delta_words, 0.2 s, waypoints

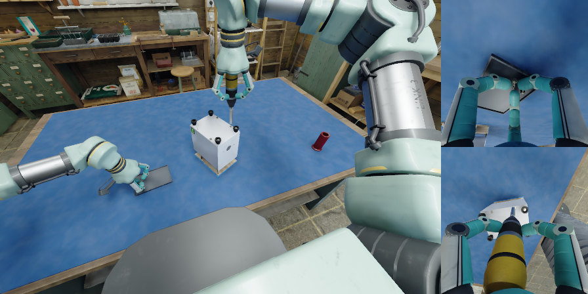R 37 252 461, 4 100 6, 7 6 -100, 31, tips 0 -30 134, 17 10 133, -17 11 132. L -327 565 331, 11 98 18, -99 10 3, 13, tips 0 15 132, 13 -8 133, -13 -7 133. Base. Head -19 47. Camera 570, 0 73 68, 100 0 0

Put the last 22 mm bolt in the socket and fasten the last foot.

R up 2 tipnear 1 close 15t500516491i484490487m518486484 L down 2 tipaway 0 close 9t500495501i497502500m505502500 B500500500 E501500
